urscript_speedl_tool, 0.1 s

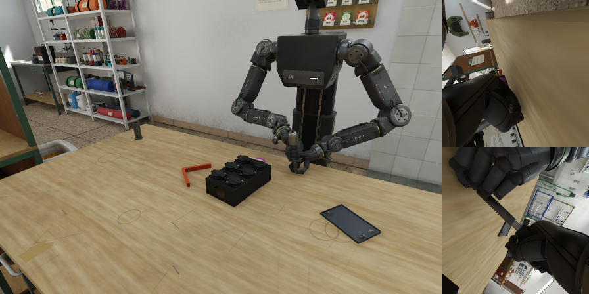R 244 474 876, -38 42 -82, 92 10 -37, 0, tips 30 53 86, 17 30 59, 5 26 62, -7 23 59, -18 23 58. L 285 572 943, -49 53 -69, 82 0 -58, 0, tips 15 -34 90, 16 -45 91, 6 -38 53, -8 -36 47, -18 -35 43. Base. Camera 577, -2 42 91, 100 5 0

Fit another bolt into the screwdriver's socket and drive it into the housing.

speedl(in_tool([-0.009, -0.001, -0.005, 0.00, 0.00, 0.00]), a=5) # right
rq_move(255) # right
set_thumb([0.000, 0.000, 0.000]) # right
set_index([0.000, 0.000, 0.000]) # right
set_middle([0.000, 0.000, 0.000]) # right
set_ring([0.000, 0.000, 0.000]) # right
set_little([0.000, 0.000, 0.000]) # right
speedl(in_tool([0.000, 0.000, 0.000, 0.00, 0.00, 0.00]), a=5) # left
rq_move(253) # left
set_thumb([0.000, 0.000, 0.000]) # left
set_index([0.000, 0.000, 0.000]) # left
set_middle([0.000, 0.000, 0.000]) # left
set_ring([0.000, 0.000, 0.000]) # left
set_little([0.000, 0.000, 0.000]) # left
set_base([0.000, 0.000, 0.00])
